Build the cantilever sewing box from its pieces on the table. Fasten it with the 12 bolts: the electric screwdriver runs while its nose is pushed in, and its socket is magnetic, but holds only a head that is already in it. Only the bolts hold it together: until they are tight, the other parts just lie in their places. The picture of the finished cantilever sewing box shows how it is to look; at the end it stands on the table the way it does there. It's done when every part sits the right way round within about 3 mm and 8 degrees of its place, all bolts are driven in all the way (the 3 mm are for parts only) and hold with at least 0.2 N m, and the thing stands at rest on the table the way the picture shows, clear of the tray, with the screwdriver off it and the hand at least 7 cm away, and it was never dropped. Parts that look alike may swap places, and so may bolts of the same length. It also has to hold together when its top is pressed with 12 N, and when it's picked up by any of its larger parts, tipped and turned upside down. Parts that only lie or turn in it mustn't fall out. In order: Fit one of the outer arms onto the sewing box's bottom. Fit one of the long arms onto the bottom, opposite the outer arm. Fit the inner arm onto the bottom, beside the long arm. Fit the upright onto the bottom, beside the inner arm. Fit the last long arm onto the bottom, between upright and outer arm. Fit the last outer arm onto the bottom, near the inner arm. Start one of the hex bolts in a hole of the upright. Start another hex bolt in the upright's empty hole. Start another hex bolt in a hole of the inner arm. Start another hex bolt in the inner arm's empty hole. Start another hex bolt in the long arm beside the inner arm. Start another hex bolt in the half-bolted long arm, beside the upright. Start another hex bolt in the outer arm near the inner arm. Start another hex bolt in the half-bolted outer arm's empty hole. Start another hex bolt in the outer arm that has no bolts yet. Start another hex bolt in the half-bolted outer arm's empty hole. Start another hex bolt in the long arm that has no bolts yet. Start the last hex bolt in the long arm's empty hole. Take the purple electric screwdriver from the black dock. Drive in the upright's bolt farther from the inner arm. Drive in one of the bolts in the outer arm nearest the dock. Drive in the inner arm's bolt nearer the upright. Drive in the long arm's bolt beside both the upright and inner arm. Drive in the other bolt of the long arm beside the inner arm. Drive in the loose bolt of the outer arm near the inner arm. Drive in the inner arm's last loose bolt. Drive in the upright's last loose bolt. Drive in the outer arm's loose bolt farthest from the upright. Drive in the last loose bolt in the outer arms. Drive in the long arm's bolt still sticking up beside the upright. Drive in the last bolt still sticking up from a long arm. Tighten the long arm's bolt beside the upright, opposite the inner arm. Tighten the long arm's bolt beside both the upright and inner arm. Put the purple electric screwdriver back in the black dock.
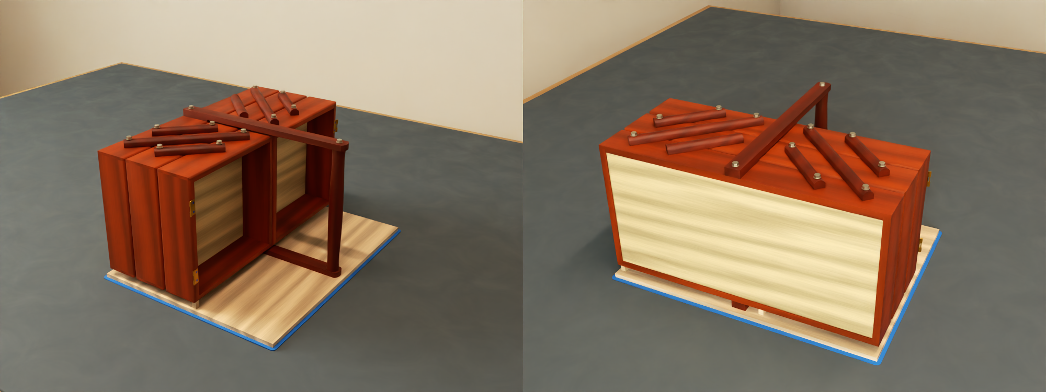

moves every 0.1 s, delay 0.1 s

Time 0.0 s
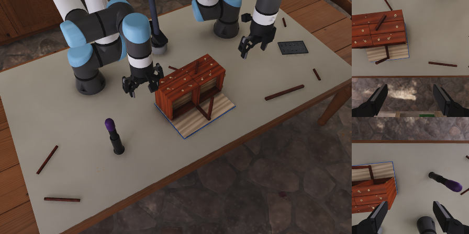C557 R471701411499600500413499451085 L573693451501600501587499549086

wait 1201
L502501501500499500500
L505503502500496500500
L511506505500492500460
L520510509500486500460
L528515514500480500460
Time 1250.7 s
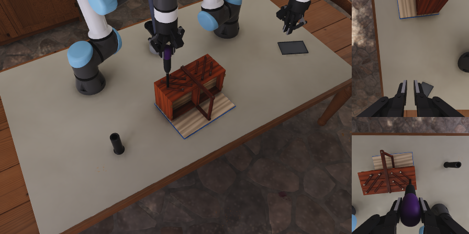C557 R491685444499600500413500450035 L619702495500600501451500587014

hold
hold
R500504500
hold
hold
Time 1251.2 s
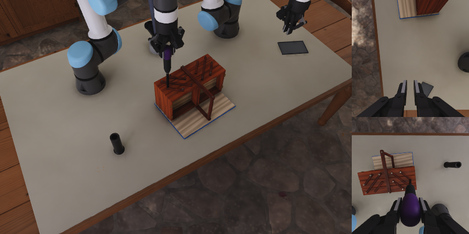C557 R491686444499600500413500450035 L619702495500600501451500587014

R500504500
hold
hold
hold
R500504500
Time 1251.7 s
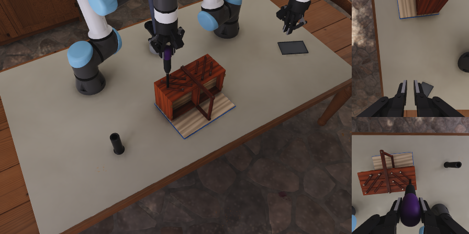C557 R491686444499600500413500450035 L619702495500600501451500587014

hold
hold
hold
R500504500
hold
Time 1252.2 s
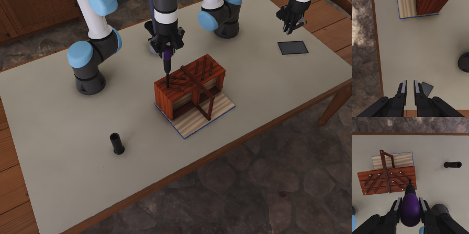C557 R491686444499600500413500450035 L619702495500600501451500587014

hold
hold
R500504501
hold
R500504500
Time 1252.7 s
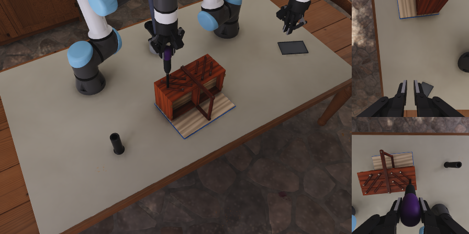C557 R491686444499600500413499450035 L619702495500600501451500587014

hold
hold
hold
hold
R500504500
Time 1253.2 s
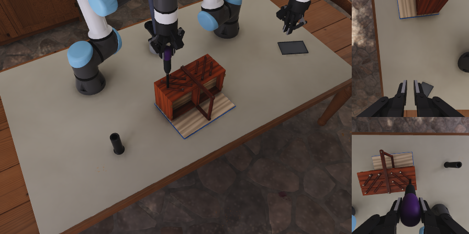C557 R491686444499600500413499450035 L619702495500600501451500587014

hold
hold
hold
hold
R500504500
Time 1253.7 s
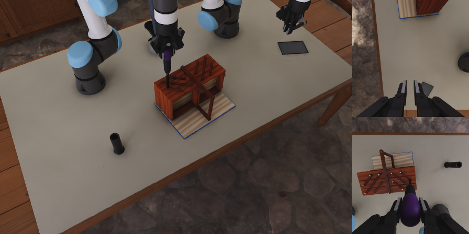C557 R491687444499600500413500450035 L619702495500600501451500587014

hold
hold
hold
hold
hold
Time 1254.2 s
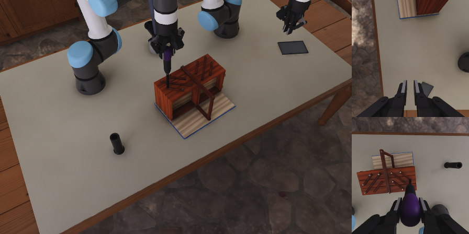C557 R491687444499600500413500450035 L619702495500600501451500587014

hold
hold
hold
hold
hold
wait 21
